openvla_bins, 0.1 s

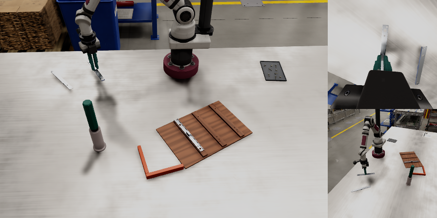R -321 -196 1279, 1 69 72, -85 39 -37, 7. Camera 1591, 0 -70 -72

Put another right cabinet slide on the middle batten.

134 139 115 128 128 128 0
